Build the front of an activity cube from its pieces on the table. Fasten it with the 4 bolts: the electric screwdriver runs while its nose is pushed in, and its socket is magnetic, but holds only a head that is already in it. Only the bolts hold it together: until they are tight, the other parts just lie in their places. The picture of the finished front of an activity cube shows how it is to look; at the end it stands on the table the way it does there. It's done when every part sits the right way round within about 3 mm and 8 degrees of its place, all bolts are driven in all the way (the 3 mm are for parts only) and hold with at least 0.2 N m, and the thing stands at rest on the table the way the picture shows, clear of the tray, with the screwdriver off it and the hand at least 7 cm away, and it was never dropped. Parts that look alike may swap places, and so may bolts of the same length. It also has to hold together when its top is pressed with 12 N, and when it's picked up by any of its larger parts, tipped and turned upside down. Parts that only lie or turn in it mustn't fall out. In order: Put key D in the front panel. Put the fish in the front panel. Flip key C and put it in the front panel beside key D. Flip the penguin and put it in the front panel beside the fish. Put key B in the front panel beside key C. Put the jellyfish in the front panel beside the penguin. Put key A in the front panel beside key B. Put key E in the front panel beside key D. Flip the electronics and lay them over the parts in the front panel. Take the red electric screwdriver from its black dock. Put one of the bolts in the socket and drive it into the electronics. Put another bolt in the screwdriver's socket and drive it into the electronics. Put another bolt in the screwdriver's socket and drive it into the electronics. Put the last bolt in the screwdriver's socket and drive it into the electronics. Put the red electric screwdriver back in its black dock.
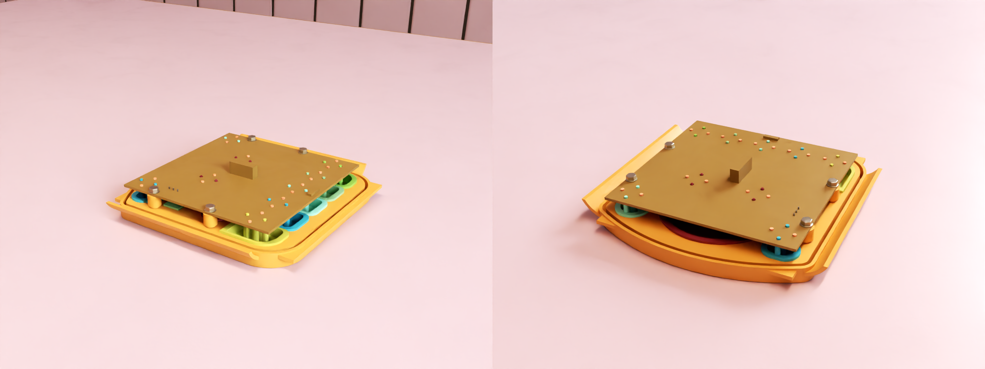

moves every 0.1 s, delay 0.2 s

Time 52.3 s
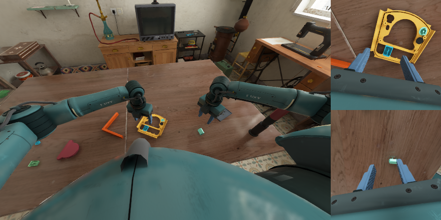C551 R551622333500600498554498416049e614556294 L467625333501600501596500473077e409563290

R496509485499515500500 L453499480499497500500
R499511494499506500500 L452499480499497500500
R500508500 L453499481500497500500
R500503500 L452498480500497500500
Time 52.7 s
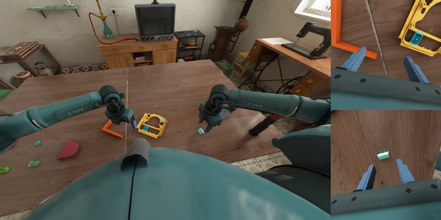C551 R549625324500600497527497404049e615557292 L446625324501600500597499476090e390561278

L452498479499497500500
L452498479499497500500
L453498480499497500500
L452498480
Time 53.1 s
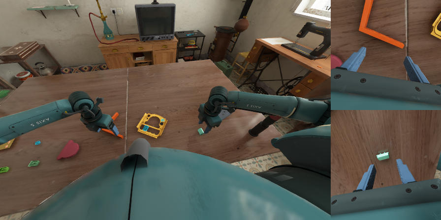C551 R549627324500600497527497404049e615558292 L425624315501600500598499481090e377557261

L451498480500498500500
L452499479500497500500
L453499480500497500500
L455499481500497500500
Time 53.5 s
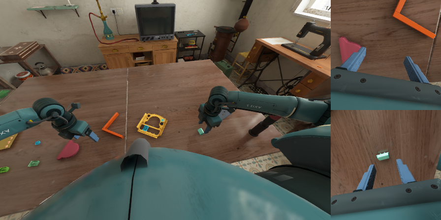C551 R549627324500600497527497404049e615558292 L404623306502600500599498484090e368551244

L461501484499497500500
L469504487
L482508492
L492511497500499501500
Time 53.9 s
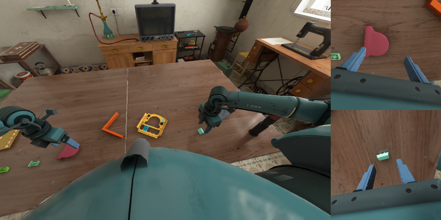C551 R549627324500600497527497404049e615558292 L386623298502600499599498489090e365546230

L497508499
L499503500500500500500
hold
hold
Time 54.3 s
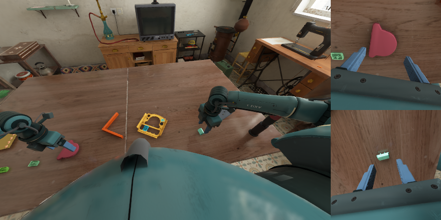C551 R549627324500600497527497404049e615558292 L382626297501600499599498489090e365546228

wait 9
R500502501
R500507502501499500500
R501513502502499500500
R502518502503499500500
